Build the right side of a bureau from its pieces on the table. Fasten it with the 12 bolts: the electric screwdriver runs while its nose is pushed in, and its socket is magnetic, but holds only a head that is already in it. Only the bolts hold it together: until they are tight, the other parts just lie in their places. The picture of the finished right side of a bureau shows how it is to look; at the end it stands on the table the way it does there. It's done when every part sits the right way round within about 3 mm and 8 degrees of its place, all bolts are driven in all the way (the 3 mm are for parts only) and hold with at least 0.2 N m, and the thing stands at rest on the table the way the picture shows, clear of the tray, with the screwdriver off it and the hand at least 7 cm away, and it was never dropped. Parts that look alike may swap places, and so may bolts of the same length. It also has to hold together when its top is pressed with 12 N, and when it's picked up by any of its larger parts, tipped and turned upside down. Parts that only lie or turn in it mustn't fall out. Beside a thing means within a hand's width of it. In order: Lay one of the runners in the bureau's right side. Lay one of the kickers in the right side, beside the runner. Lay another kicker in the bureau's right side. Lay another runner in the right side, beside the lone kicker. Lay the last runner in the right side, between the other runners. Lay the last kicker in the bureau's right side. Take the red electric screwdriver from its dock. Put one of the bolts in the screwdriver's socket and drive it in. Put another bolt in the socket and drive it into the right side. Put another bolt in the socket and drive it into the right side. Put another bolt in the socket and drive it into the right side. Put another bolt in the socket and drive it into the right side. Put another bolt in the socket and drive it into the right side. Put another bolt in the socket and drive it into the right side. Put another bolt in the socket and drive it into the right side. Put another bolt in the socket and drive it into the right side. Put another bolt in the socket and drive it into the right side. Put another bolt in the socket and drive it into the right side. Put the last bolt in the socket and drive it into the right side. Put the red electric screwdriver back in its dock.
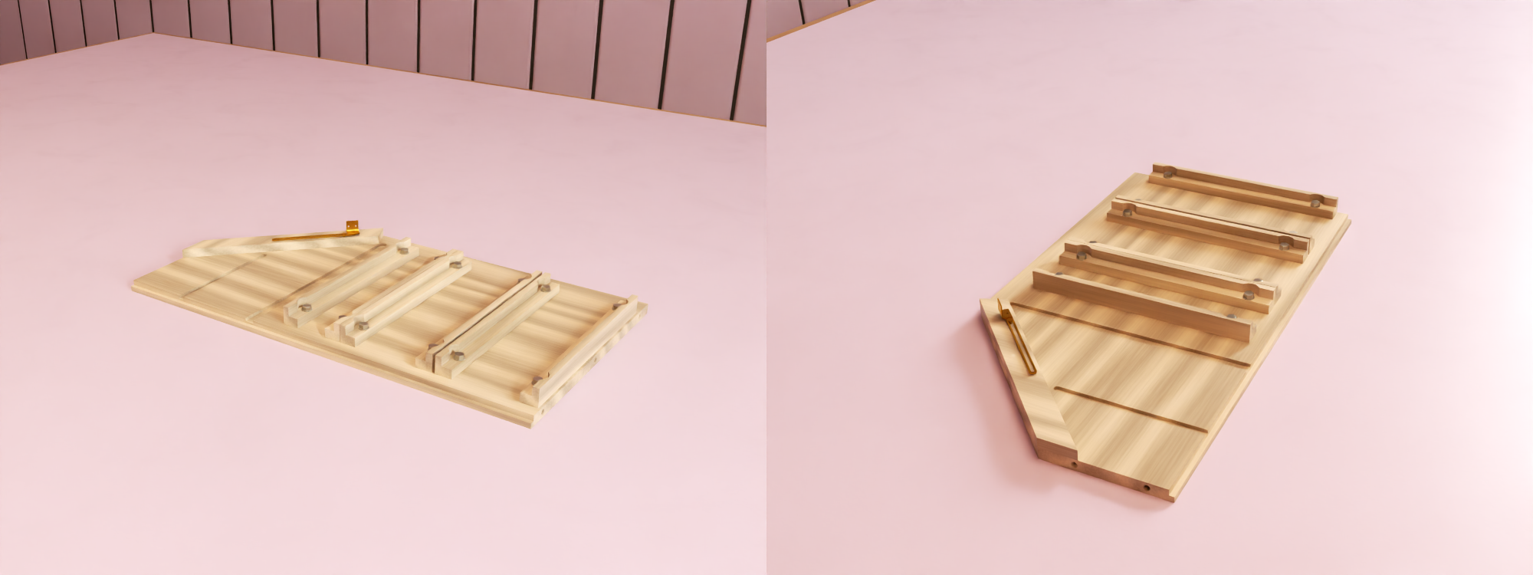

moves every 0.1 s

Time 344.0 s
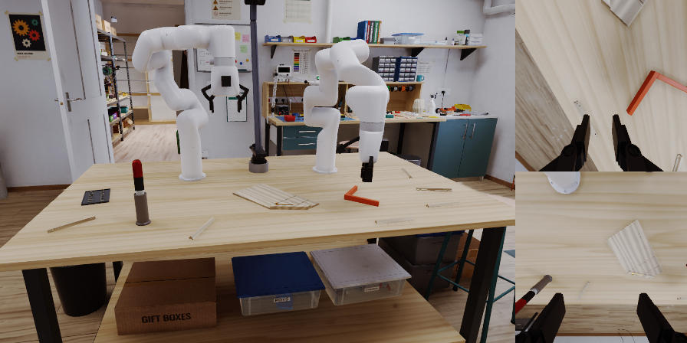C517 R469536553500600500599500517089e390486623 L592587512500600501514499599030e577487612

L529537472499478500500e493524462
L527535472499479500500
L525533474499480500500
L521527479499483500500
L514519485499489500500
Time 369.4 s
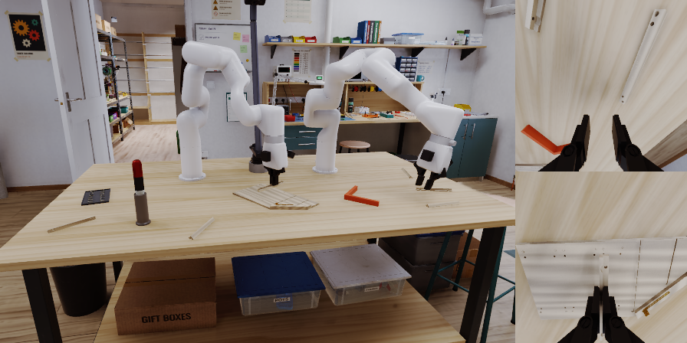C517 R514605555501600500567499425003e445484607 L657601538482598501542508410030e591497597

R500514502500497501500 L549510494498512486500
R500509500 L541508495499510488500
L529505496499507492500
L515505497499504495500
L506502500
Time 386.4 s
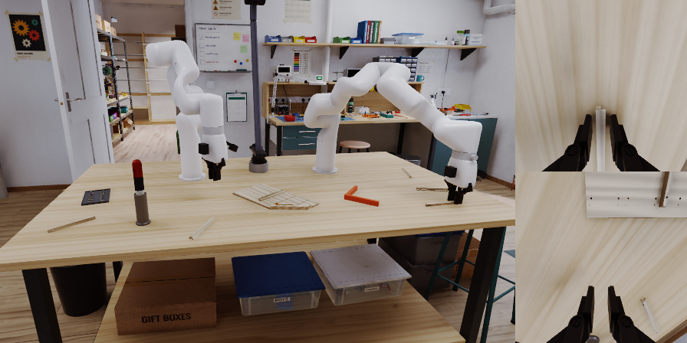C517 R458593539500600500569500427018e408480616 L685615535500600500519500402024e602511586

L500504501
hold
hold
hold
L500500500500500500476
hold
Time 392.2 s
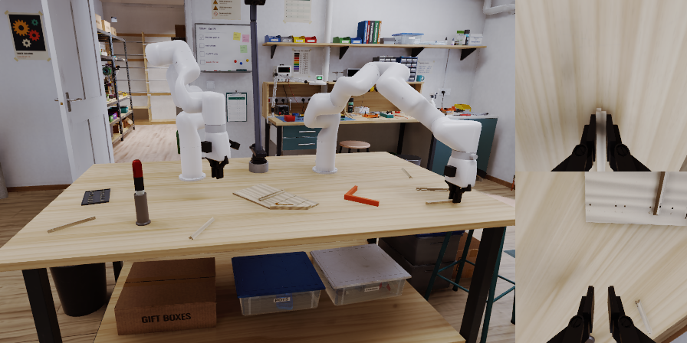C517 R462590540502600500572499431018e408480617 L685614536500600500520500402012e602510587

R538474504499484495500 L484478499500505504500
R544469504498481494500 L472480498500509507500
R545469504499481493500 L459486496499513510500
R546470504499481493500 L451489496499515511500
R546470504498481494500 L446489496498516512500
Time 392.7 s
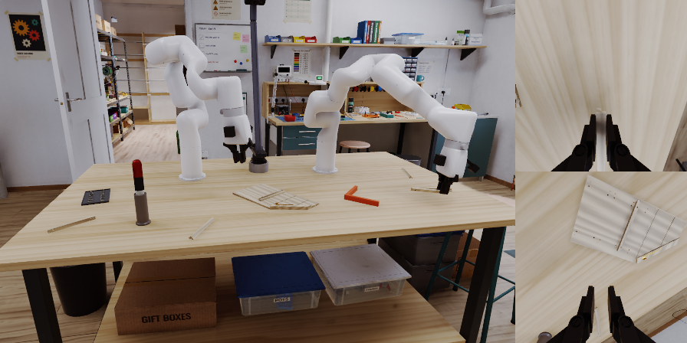C517 R484576541512599500590489458018e408480615 L669604535487599500502500400012e598501593

R546469505497481494500 L443491497497517513500
R544470505497481493500 L445492499497517514500
R543472504497482493500 L445492498496516513500
R541476502496484494500 L445491498495516513500e492489512
R535487502497487495500 L446490498494516513500
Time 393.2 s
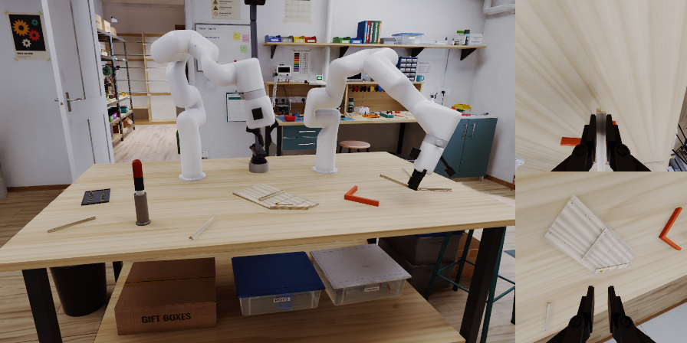C517 R507560544523597500597477491018e414479612 L639600534465594500472490404012e594493602

R526502502498491497500 L445489497493516513500
R515516500499496498500 L446489497493515513500
R509522500 L446489498492514513500
R504520498 L447490498491514513500
R504513499 L447490496490514513500
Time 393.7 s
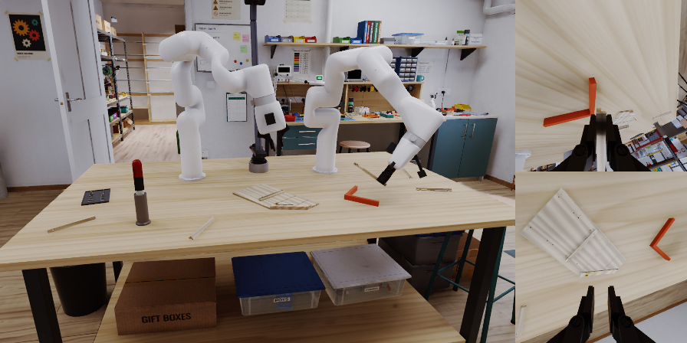C517 R516567544526597500597474499018e423479610 L610594533444583500452468418012e591489608

L446491496491513513500
L447491496490512513500
L445490497489512513500
L444491498488512513500
L446490497487511513500
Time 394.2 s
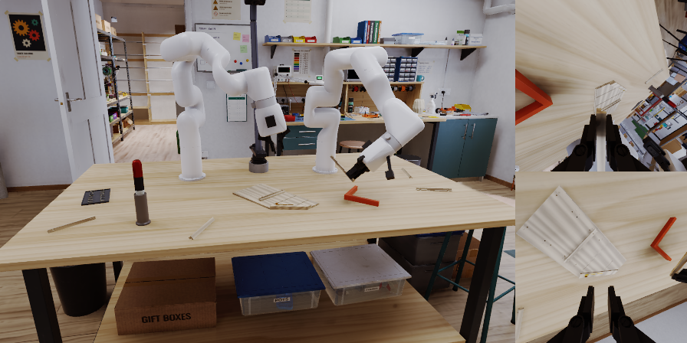C517 R516568544526597500597474499018e423479610 L580589531427568501445442439012e589487611

L448490497487510513500
L447489498487510513500
L447489498486509512500
L448490498486508512500
L448490498486508513500
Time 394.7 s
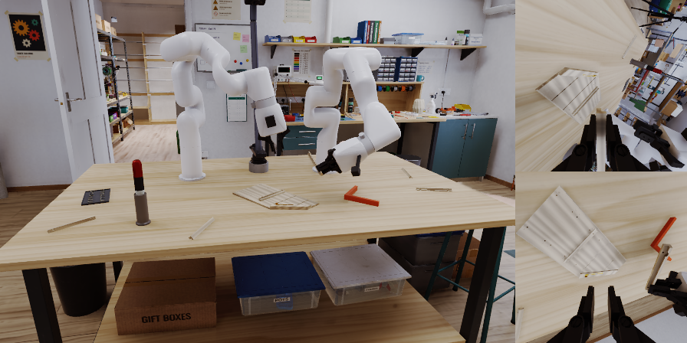C517 R516568544526597500596474499018e423479610 L552583530413550501453418466012e586487611

L447489497485507513500e490502495
L448488496485506513500
L449489496485505512500
L457491495487504510500
L468494497490503508500
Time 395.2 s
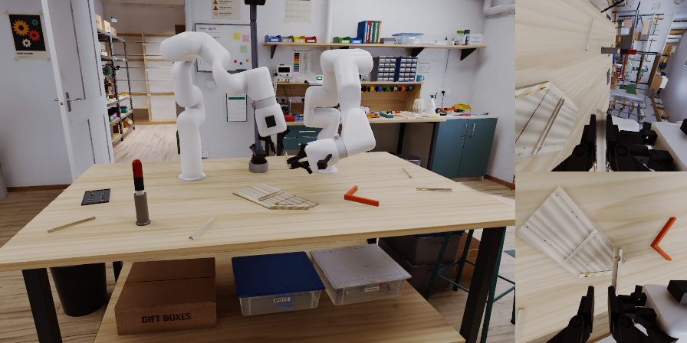C517 R516568544526597500597474499018e423479610 L526577528405530501470405495012e581489608

L480497498494501505500
L492498498
hold
hold
L501501500500500500500
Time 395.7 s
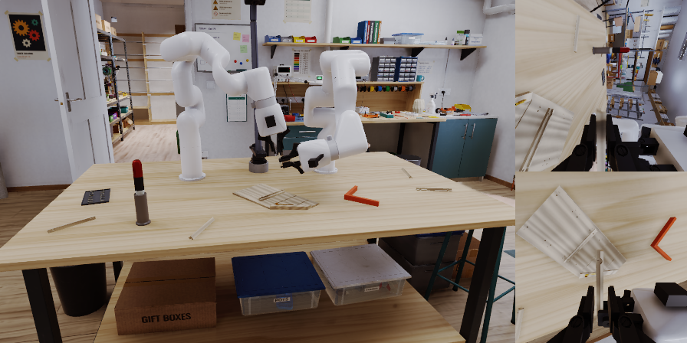C517 R516568544526597500596474499018e423479610 L520576528403526501474403500012e581489607

hold
hold
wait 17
R500501500
R501503501
R502505501499500501500
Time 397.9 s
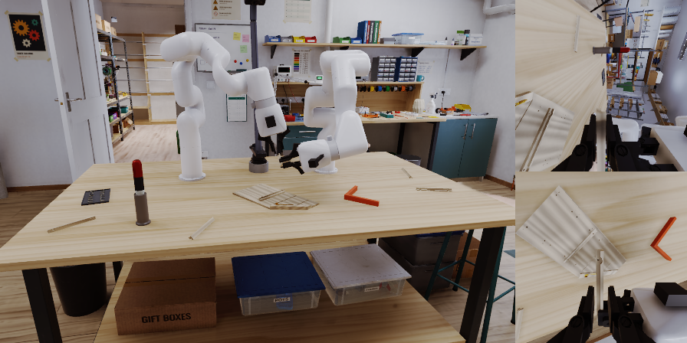C517 R516568544526596500596474499018e424479610 L521577528403526501474403500012e581489607

R504507501499500502500
R504508500
R503509500
R501508500
R501506500
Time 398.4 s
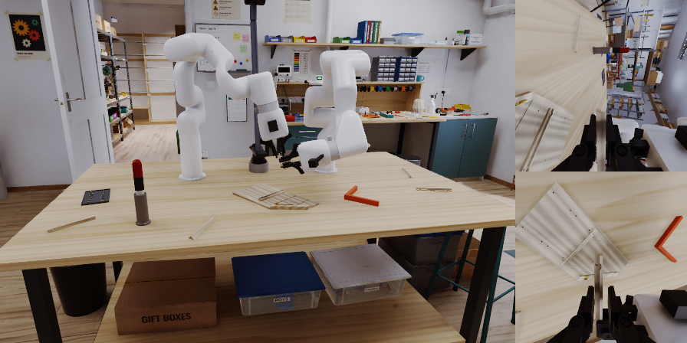C517 R518573544524597499597476499018e427479610 L521577528403526501474403500012e581489607

R501502500
hold
R500500500500500501482
hold
hold
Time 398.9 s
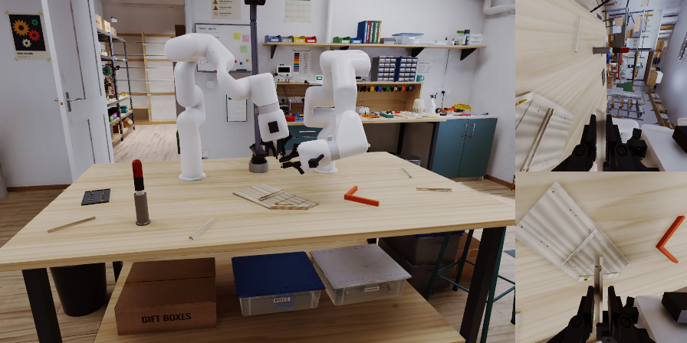C517 R518573544524597499597476499017e428479610 L521577528403526501474403500012e581489607

hold
hold
hold
hold
hold
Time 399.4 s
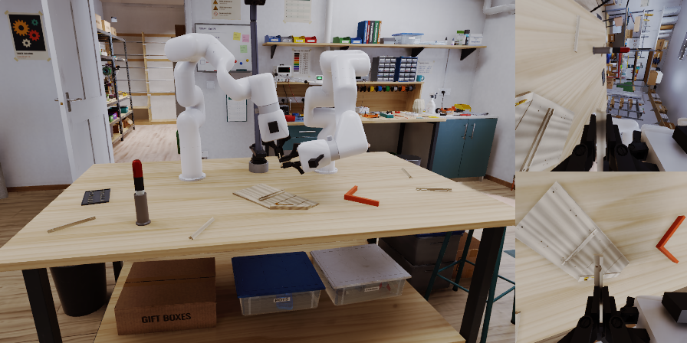C517 R518573544524597499597476499003e428479610 L521577528403526501474403500012e581489607

hold
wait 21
L500500500500500500514
L500500500500500500513
hold
hold
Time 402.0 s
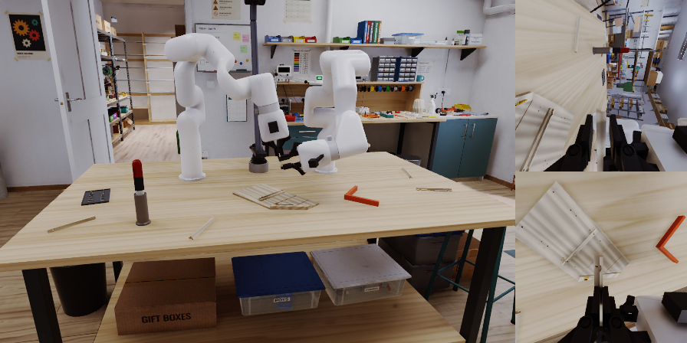C517 R518573544524597499597476499003e428479610 L521577528403526501474403500026e581489607

hold
hold
L501499500
L507498500
L514497500
L524497501499500499500
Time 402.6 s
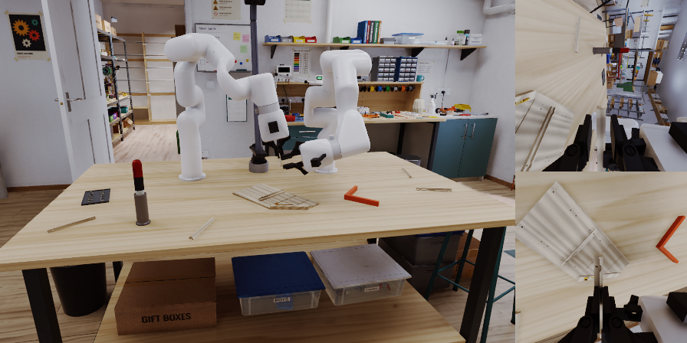C517 R518573544524597499597476499003e428479610 L524576528403526500474403500025e581489607

R500501500500501500500 L531496503497502498505
R501506501501505501500 L541500505493502495500
R502513502502510503500 L547505509489504491500
R503523504504517505500 L549510513487506489500
R504531504505524507500 L552511515485507487500
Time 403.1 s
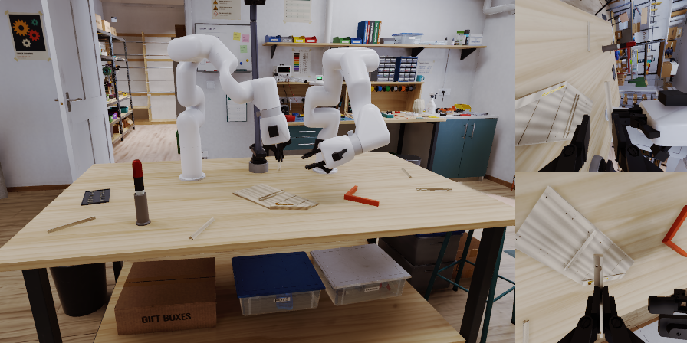C517 R519578545520598499597480484003e432480609 L545577532407537501464408516030e586487612

R504538506505529509500 L553513516485507486500
R505539505503531509500e536510500 L550511516485509486500
R505540505502530508500 L552512516486510486500
R505540504502527508500 L554510516486510486500
R504534503501520505500 L553511517486511486500
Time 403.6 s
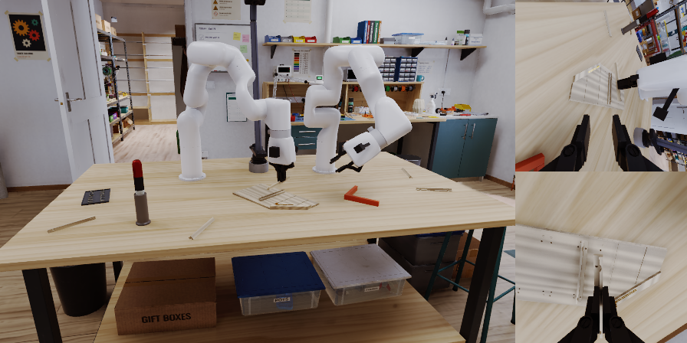C517 R521599547503600500576497436003e451486608 L573583540419559501448428546030e590484619

R502529503500512503500 L551512518487512486500
R500521501500506501500 L550512518488512486500
R501513501 L552512519488512486500
R501505500 L551511517489513486500
L551511517490514486500
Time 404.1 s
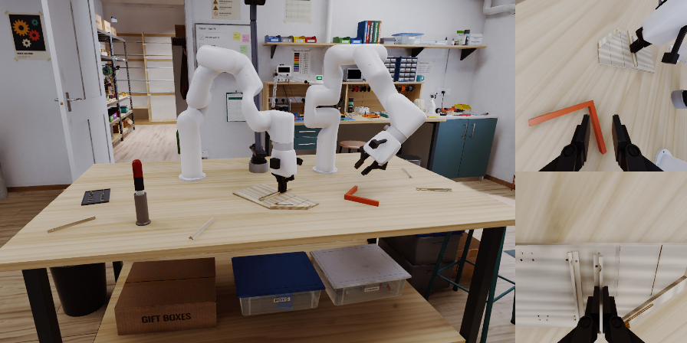C517 R522609548500600500568500427003e458489608 L600590549436576500446454571030e592482624

R500500500 L550510516490515486500
L551511516490514486500
L551512516491515486500
L551513516492515486500
L551512516493515486500
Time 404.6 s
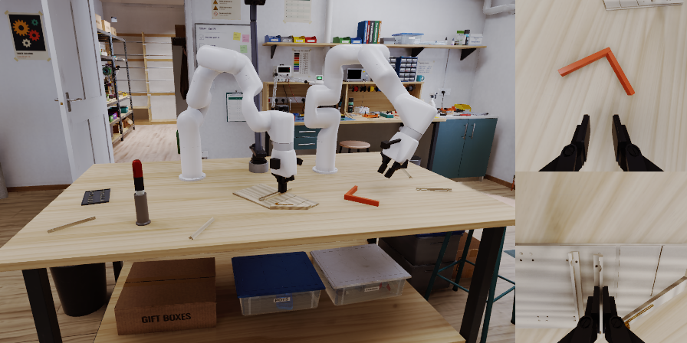C517 R522609548500600500569500427003e458489607 L627596558456590500461480590030e595482625

L553511518494516485500
L553510517495517485500
L552511515495516486500
L554512516496516486500e505504490
L552511515497517486500
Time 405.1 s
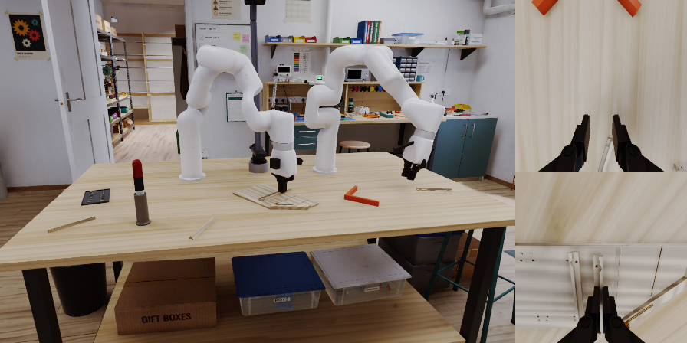C517 R522609548501600500569500427003e458489607 L655601567479598500486497599030e598484622

L551510515498517486500
L547508514498515487500
L534506509499511490500
L523505506500507493500
L511503502500504496500
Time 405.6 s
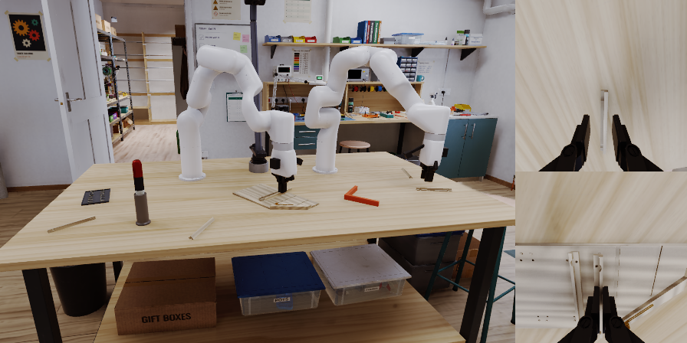C517 R522609548501600500569500427003e458489607 L676605573498600501510499600030e602486618

hold
L500500499
L500500500
hold
hold
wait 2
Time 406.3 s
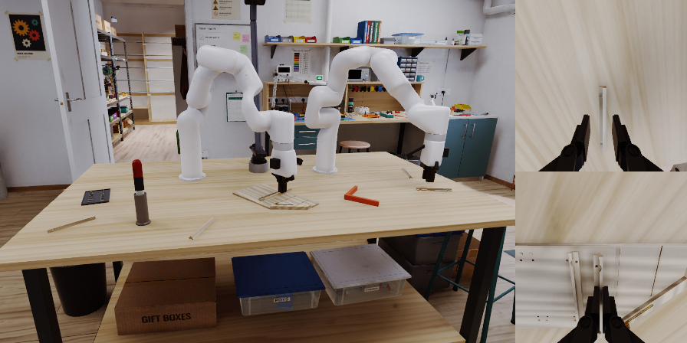C517 R522609548500600500569500427003e458489607 L677606573500600500511500599030e602486618

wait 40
L500500500500500500488
R500501500 L498503501
R500502500 L495507502
R499504500 L491512504
R499506500 L490515504500499500500
R499507500 L492517504
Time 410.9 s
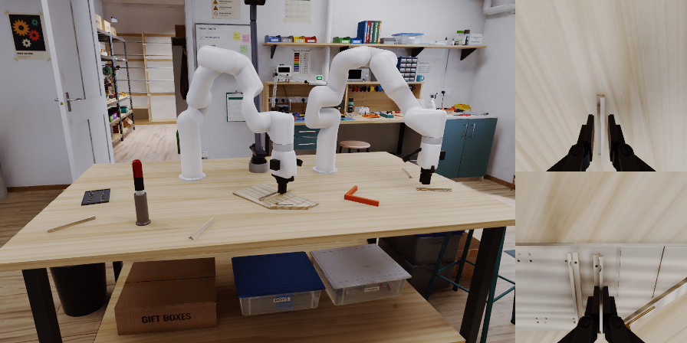C517 R522611548500600500569500427003e459490607 L674610574500600500510500599018e602486617

R500507500 L496516502
R500505499 L499511501
R499504499 L499508500500500500482
R500503499
R499503500500500500514
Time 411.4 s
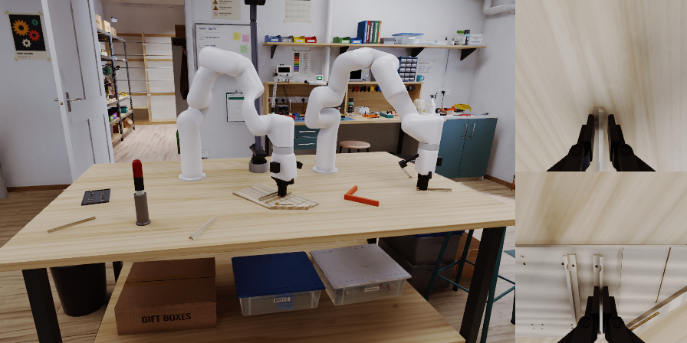C517 R522613548500600500568500427003e461491607 L673616575500600501510499600018e603488615

R499503500501500500505
hold
hold
hold
hold
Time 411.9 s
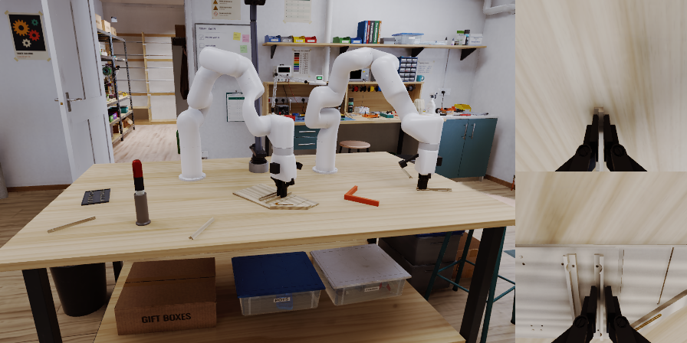C517 R522614548500600501568501427011e461491607 L673615575500600501510500600006e603488615

hold
hold
hold
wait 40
R500499500 L500499500
R500497500 L500494500
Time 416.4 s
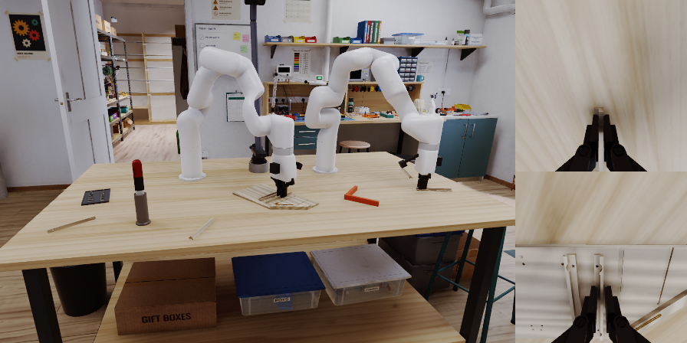C517 R522613548500600501568501427011e461491607 L673615575500600501510499600006e603488615

R500492500e498498505 L498487500
R500485499 L494481500499501501500
R500478498500502499507 L486479499499502502500
R498473495502506497500 L472480496498504502500
R495473495506512495500 L459483493498506503500
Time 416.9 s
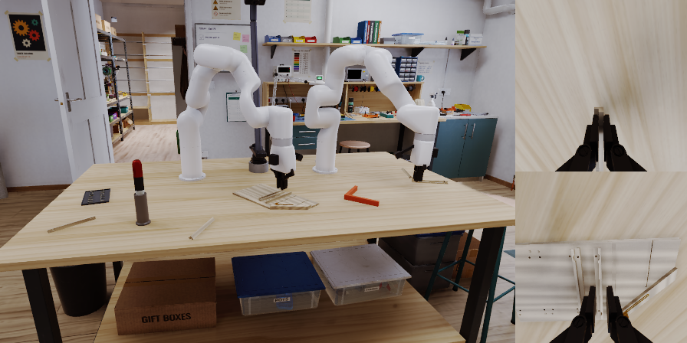C517 R521603547503600503564500423018e456488608 L664605574498600498514502599006e598483624

R492475490510519492500 L451489493498507504500
R491476487513525490500 L446490490496507504500
R490478486515528490500 L444491490496508504500
R491478487517528491500 L446490491496508503500
R490478485519527492500 L445489490496507504500
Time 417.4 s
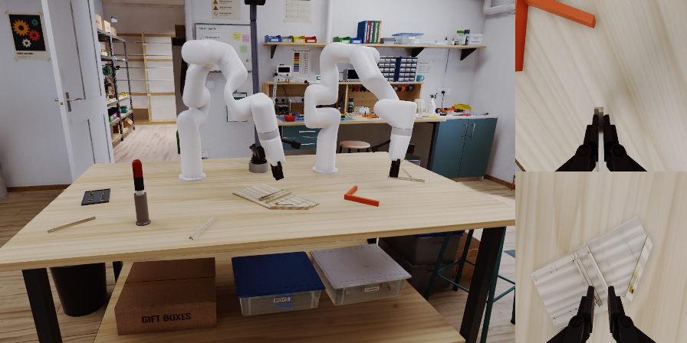C517 R517591540525595521524515404018e446484604 L636600569491599493527510596006e591479641

R489479485521526493500 L447490491497507504500
R488479484522526494500 L447489491496508504500
R488479484523525495500 L448490493496507503500
R490479485524524496500 L448490493496507504500
R489479484526523497500e508508483 L447490493496508504500
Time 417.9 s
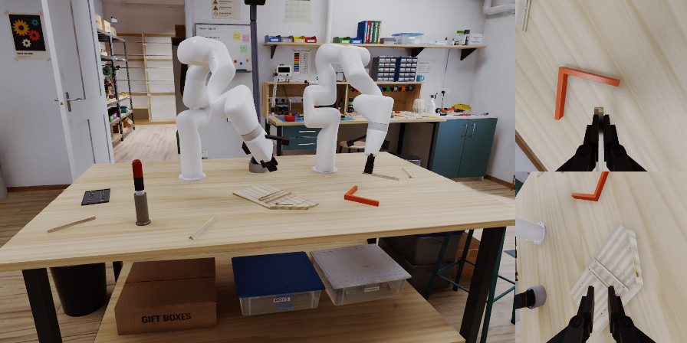C517 R511580533548579540484552416018e445485598 L608595565484598488539518591006e587480656

R490478484527522497500 L447489492495507503500
R489479485528520498500 L446489492495507503500
R490479486528518499500 L447489492495507503500
R493483490527515500500 L446489491495508503500
R500491497521511500500 L446489491495508503500
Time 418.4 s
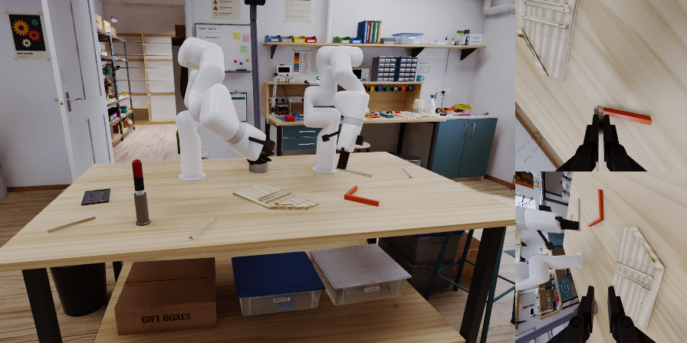C517 R507569526564555553463583458018e447490588 L580589561478596482549527583006e588481665

R508501505514507500500 L449489491495507503500
R515509511508503500500 L448489492495507503500
R516512512 L448489492495507503500
R513510511 L449490492494507503500
R507506507 L449490492494507503500
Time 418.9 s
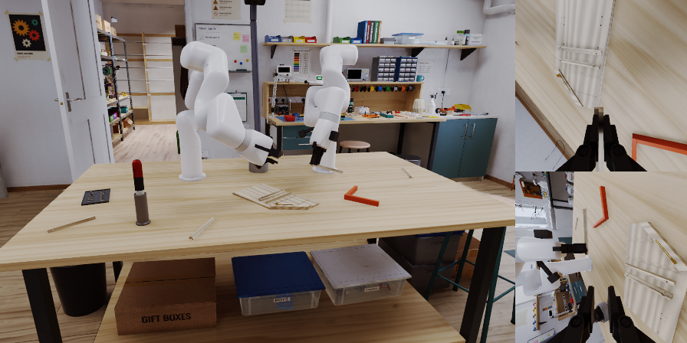C517 R513573531567550556462587468018e450492587 L552583557471593476558537573006e590481663

R503502503 L448489492494507503500
L448489492494506502500
L448488492494507502500
R500500500 L447488492494507502500
L451490492494506502500
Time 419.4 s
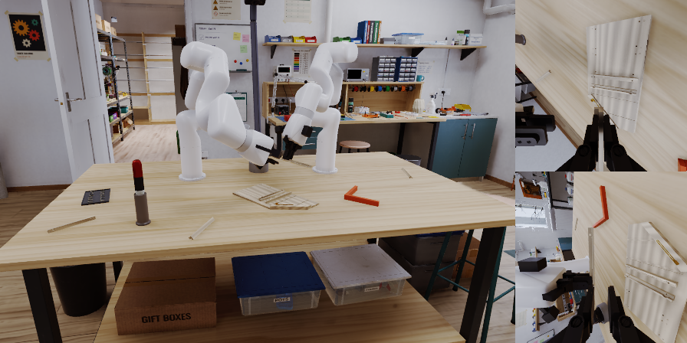C517 R514574532567550555462587468018e450491587 L525578553464589471565546561006e588479654

L456492494495505502500
L468494495496504501500
L481496497497502501500
L491499499
hold
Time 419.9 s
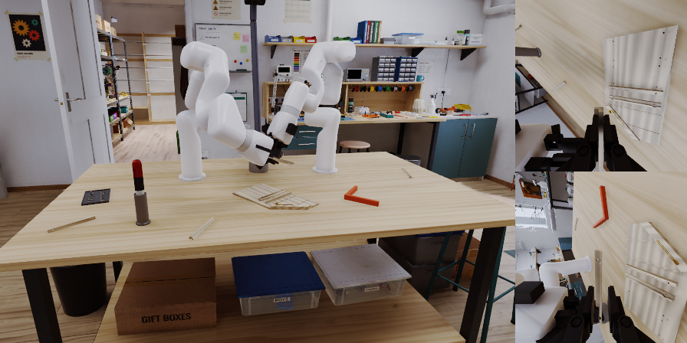C517 R514574532567550555462587468018e450491587 L512575551461587468567550555006e584479648

hold
hold
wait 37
R501501501
R502502502
R505503504
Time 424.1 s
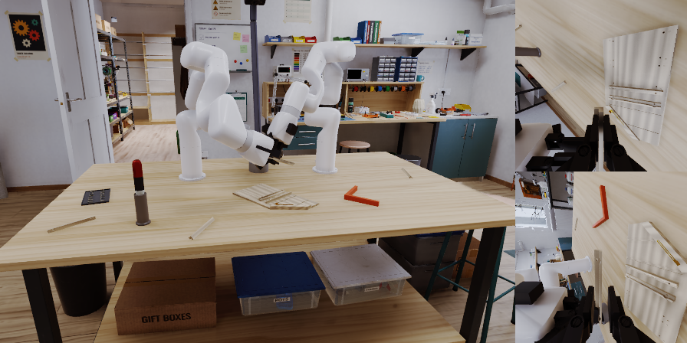C517 R514574532567550555462587468018e450491587 L512576551461587468567550555006e584479648

R506504506
R507505507
R507505507501500499500
R506504506e505501502
R504504504500500500500
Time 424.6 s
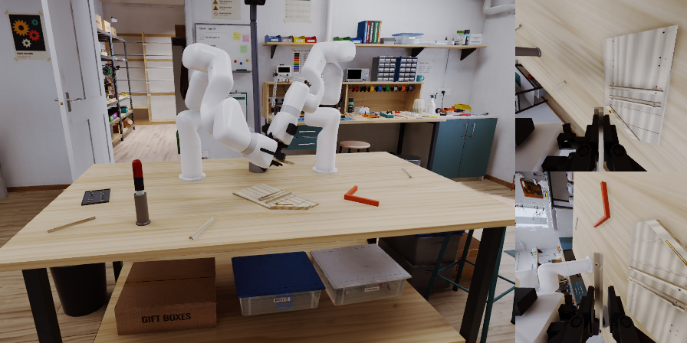C517 R518577536567549556462587469018e451492588 L512576551461587468567550555006e584479648

R503501501
hold
hold
R500500500500500500482
hold
hold
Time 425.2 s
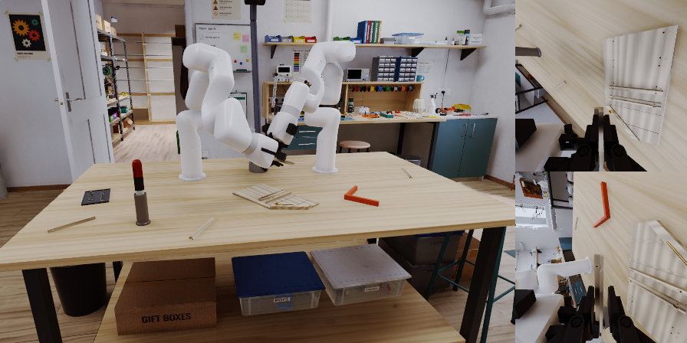C517 R518577536567549556462587468016e452492588 L512576551461587468567550555006e584479648

hold
hold
L500500500
hold
hold
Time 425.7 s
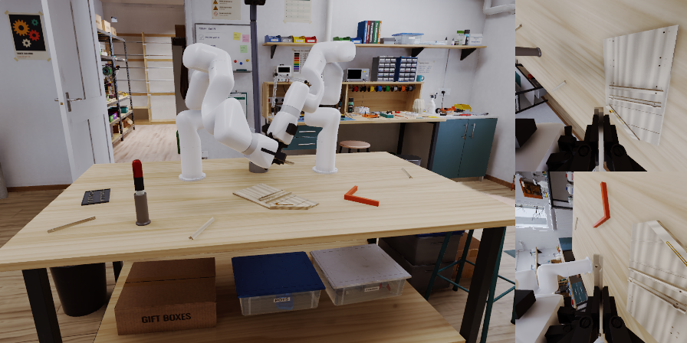C517 R518577536567549556462587468003e452492588 L512575551461587468567550555006e584479648

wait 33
L500500500500501500500
hold
hold
hold
hold
L500500500500500500514
L500500500500500500513
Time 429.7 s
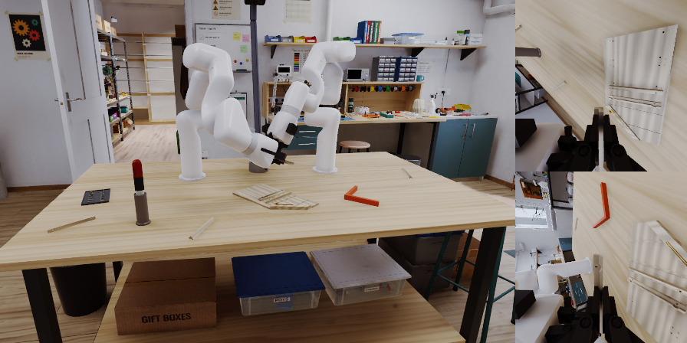C517 R518577536567549556462587468003e452492589 L512575551461587468567550555006e584479648

hold
hold
hold
hold
L500499500
L503494502
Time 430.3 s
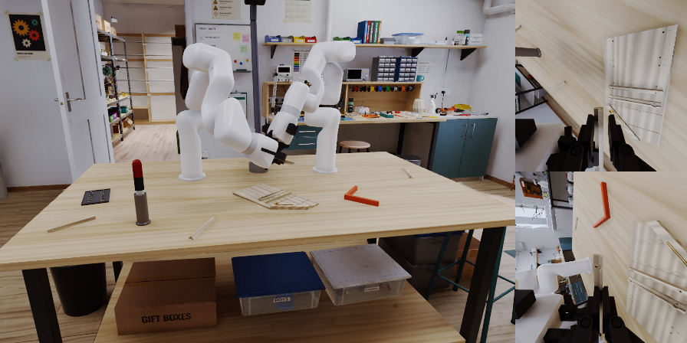C517 R518577536567549556462587468003e452492588 L512575551461587469567550555019e584479648

L506488504
L511482506501498501500
R500501501499500500500 L516482508503495501511
R499502504495498500500 L524486507507488503500
R497505508490495500500 L531497508510481505500
